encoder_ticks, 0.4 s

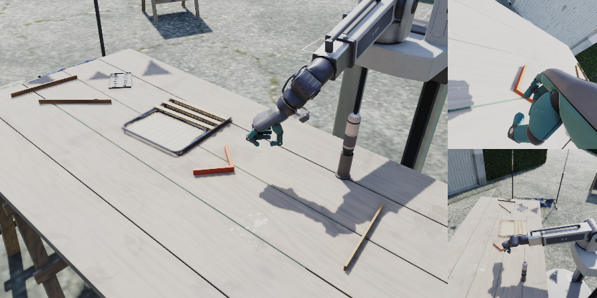R joints -4 77 74 -33 -58 61, 667 -29 101, -5 -2 -100, 71 -70 -3, 14, tips 17 24 104, 17 71 105, 7 36 86, -9 31 78, -18 32 70. Torso joints 691. Base. Camera 1579 643 853, -61 -56 -56, -68 73 1
1998,2920,74,1671,1392,2744,14,17,24,104,17,71,105,7,36,86,-9,31,78,-18,32,70,691,0,0,2048

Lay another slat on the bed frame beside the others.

1870,2925,121,1621,1239,2979,14,17,24,104,17,71,105,7,36,85,-9,31,78,-18,32,71,691,0,0,2048
